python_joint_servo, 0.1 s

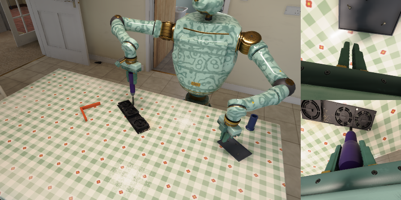R joints 125 70 -121 123 123 -96 92, 401 -325 214, 0 0 -100, -21 -98 -1, 37. L joints 68 44 -72 91 107 -105 34, 499 239 76, -7 -7 -100, 68 73 -10, 8. Torso joints 305. Base. Camera 1306 205 821, -74 -34 -58, -42 91 1
right.servo_j([2.179, 1.221, -2.110, 2.150, 2.152, -1.677, 1.602])
right.gripper.move(0.037)
left.servo_j([1.190, 0.761, -1.248, 1.589, 1.872, -1.832, 0.597])
left.gripper.move(0.008)
torso.move(0.305)
base.move(0.000, 0.000, 0.000)

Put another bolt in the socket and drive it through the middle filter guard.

right.servo_j([2.182, 1.221, -2.109, 2.151, 2.157, -1.681, 1.604])
right.gripper.move(0.027)
left.servo_j([1.161, 0.791, -1.222, 1.598, 1.824, -1.834, 0.328])
left.gripper.move(0.009)
